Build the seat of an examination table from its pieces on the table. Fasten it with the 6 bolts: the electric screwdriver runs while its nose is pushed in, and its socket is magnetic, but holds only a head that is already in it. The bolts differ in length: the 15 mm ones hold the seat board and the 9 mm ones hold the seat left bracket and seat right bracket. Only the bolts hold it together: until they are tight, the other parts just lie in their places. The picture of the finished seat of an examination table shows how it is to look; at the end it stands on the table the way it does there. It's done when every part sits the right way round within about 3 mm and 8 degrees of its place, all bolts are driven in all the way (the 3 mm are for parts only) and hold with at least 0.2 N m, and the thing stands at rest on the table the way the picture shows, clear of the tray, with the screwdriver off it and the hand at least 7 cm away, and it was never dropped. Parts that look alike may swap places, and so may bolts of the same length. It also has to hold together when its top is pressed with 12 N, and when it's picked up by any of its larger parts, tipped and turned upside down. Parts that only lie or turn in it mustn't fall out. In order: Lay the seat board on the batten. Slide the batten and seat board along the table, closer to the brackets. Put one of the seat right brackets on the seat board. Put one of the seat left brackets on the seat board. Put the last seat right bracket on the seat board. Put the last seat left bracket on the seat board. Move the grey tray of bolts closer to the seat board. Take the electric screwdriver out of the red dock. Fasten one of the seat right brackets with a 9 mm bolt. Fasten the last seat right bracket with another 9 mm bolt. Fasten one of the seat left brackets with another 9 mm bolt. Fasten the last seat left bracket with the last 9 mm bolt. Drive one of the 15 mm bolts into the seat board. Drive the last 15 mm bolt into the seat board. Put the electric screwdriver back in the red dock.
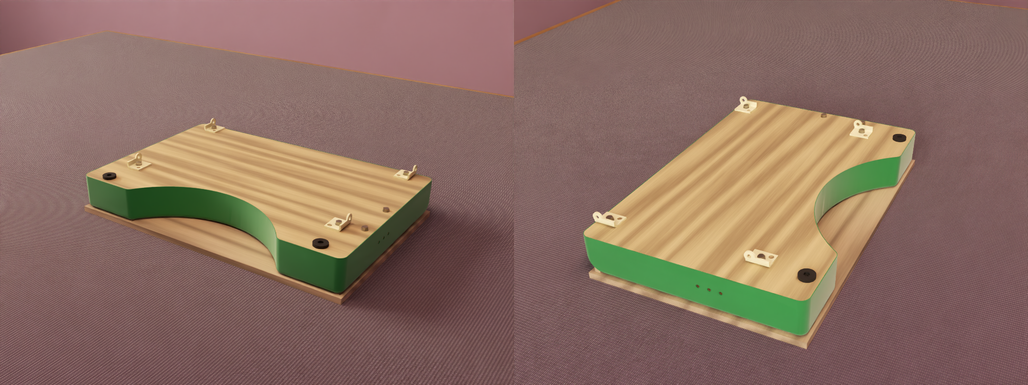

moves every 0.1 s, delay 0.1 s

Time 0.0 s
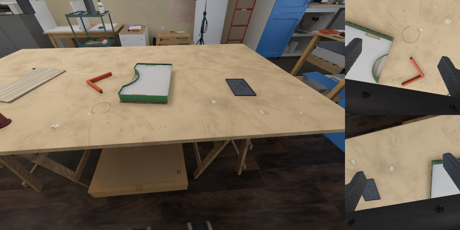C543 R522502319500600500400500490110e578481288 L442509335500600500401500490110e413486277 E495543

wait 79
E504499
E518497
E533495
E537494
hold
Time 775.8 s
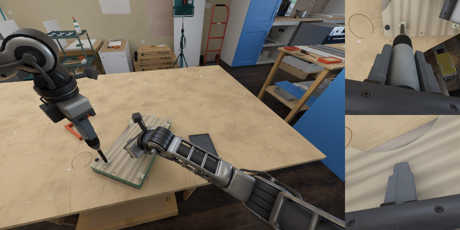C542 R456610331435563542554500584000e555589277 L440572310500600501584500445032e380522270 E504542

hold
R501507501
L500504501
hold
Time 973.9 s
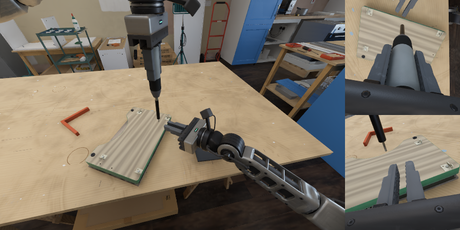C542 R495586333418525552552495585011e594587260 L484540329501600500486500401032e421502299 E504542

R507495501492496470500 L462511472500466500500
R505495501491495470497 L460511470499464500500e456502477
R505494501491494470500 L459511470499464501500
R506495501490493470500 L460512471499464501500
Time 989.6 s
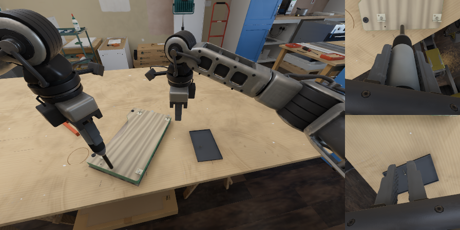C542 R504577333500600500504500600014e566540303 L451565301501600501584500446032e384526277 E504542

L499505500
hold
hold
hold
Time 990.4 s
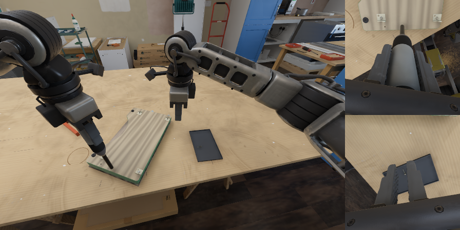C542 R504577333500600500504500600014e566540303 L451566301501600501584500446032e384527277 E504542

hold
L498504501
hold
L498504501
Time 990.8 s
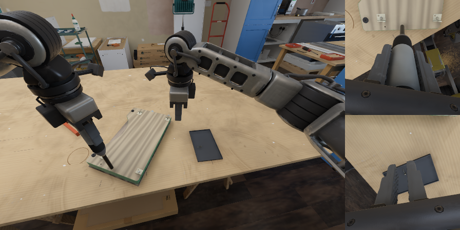C542 R504577333500600500504500600014e566540303 L450566301501600500584499446032e384527276 E504542

hold
hold
L498504501
hold
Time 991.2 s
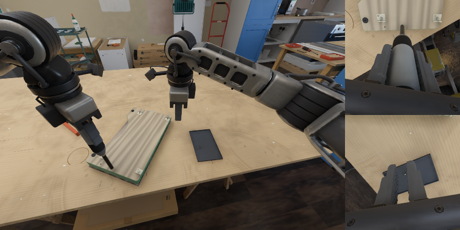C542 R504577333500600500504500600014e566540303 L450566301502600500584499446032e383527276 E504542

L497504501
hold
L497504501
hold
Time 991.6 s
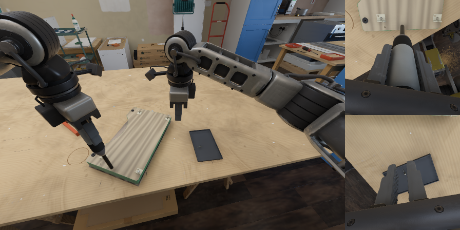C542 R504577333500600500504500600014e566540303 L450566301503600500584498445032e383527276 E504542

L498505502
hold
L498503501
L498499501
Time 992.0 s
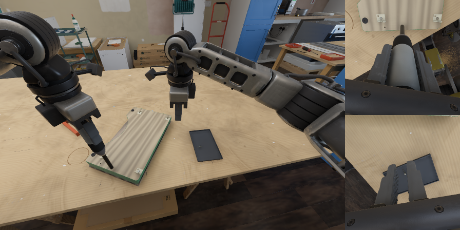C542 R504577334500600500504500600014e566540303 L450566302503600500584498445032e383527276 E504542

L498498501
L498499501
hold
hold
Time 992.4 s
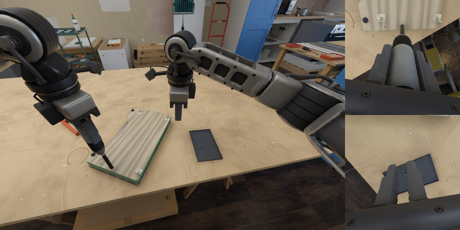C542 R504577333500600500504500600014e566540303 L450565301503600500584498445032e383527276 E504542

hold
L498501501
hold
hold
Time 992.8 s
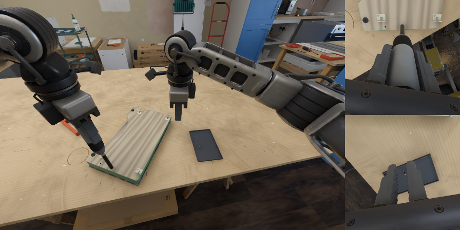C542 R504577333500600500504500600014e566540303 L450565301503600500584498445032e383527276 E504542

hold
hold
hold
hold
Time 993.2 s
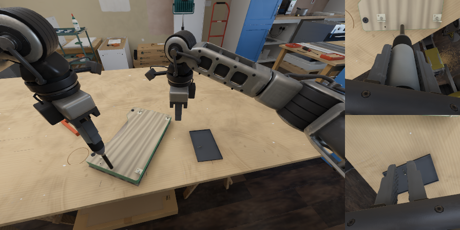C542 R504577333500600500504500600014e566540303 L450565301503600500584498445032e383527276 E504542

hold
hold
hold
hold
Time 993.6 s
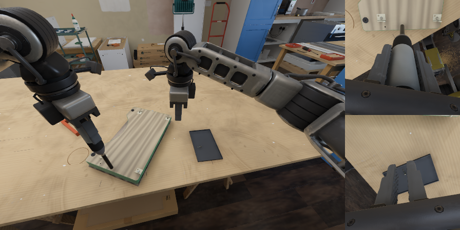C542 R504577333500600500504500600014e566540303 L450565301502600500584498445032e383527276 E504542

hold
hold
hold
hold
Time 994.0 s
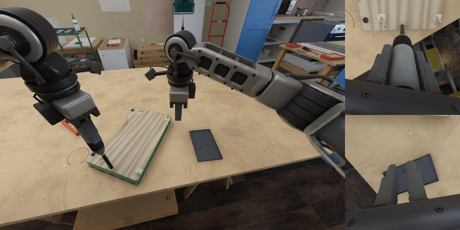C542 R504577333500600500504500600014e566540303 L450565301502600500584498445032e383527276 E504542

hold
hold
hold
hold
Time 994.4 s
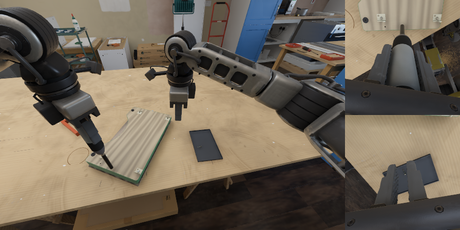C542 R504577333500600500504500600014e566540303 L450565301502600500584498445032e383527276 E504542

hold
hold
hold
hold
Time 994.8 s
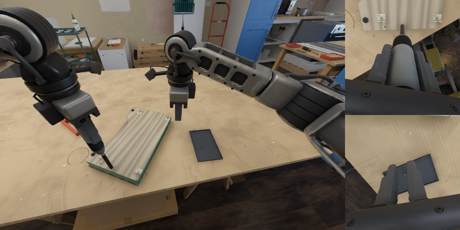C542 R504577333500600500504500600014e566540303 L450565301502600500584498445032e383527276 E504542

hold
hold
hold
hold
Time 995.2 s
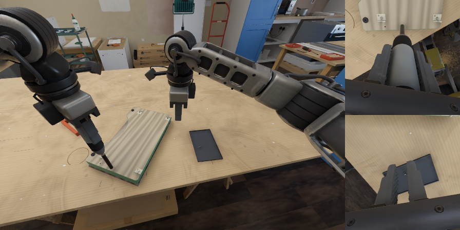C542 R504577333500600500504500600014e566540303 L450565301502600500584498445032e383527276 E504542

hold
hold
hold
hold
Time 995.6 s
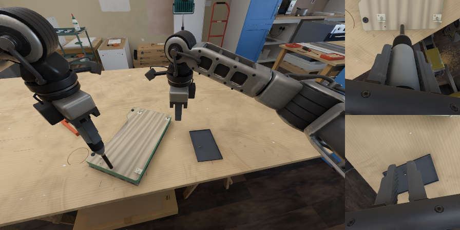C542 R504577333500600500504500600014e566540303 L450565301502600500584498445032e383527276 E504542

hold
hold
hold
hold
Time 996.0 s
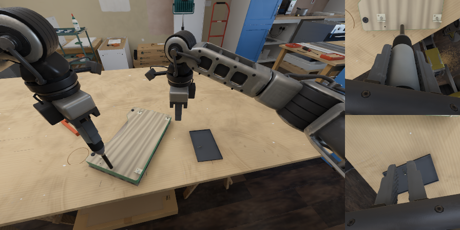C542 R504577333500600500504500600014e566540303 L450565301502600500584498445032e383527276 E504542

hold
hold
hold
hold
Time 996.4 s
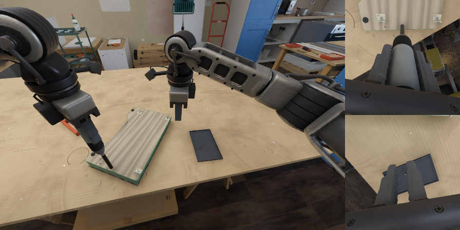C542 R504577333500600500504500600014e566540303 L450565301502600500584498445032e383527276 E504542

hold
hold
hold
hold
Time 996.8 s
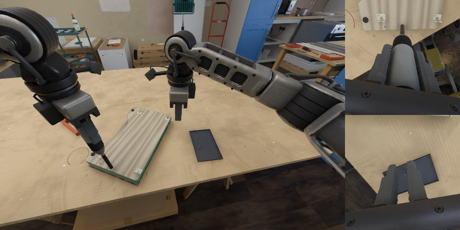C542 R504577333500600500504500600014e566540303 L450565301502600500584498445032e383527276 E504542

hold
hold
hold
L499502500
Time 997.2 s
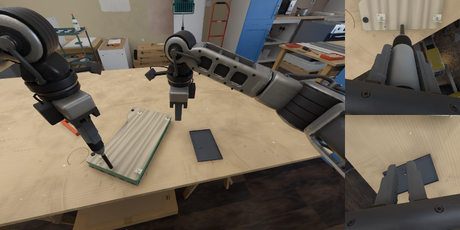C542 R504577333500600500504500600014e566540303 L450565301502600500584498445032e383527276 E504542

L499504500
L499504501
L499503501
L499502501
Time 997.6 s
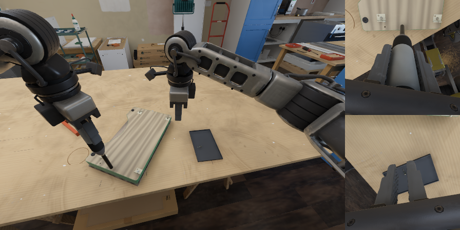C542 R504577333500600500504500600014e566540303 L450566301502600500584499445032e383527276 E504542

L499499500
L499498500
hold
hold
